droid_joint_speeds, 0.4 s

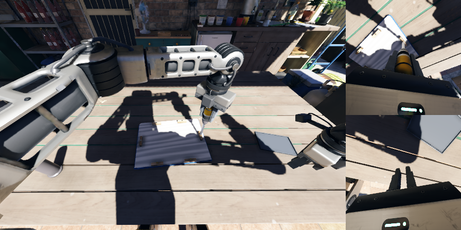R joints 90 101 -103 129 -99 80 -1, 269 -399 93, 1 0 -100, 50 -87 1, 14. L joints 92 -10 -92 68 -87 89 35, 418 -124 154, 0 1 -100, -68 -73 -1, 32. Torso joints 364. Base. Head 1 47. Camera 119 2 477, 68 1 -73, 2 -100 0

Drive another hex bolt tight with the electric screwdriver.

[0.00, 0.00, 0.00, 0.00, 0.00, 0.00, 0.01, 0.87, 0.00, 0.00, 0.00, -0.04, 0.00, 0.00, -0.04, 0.82, 0.000, 0.000, 0.000, 0.000, 0.00, 0.00]
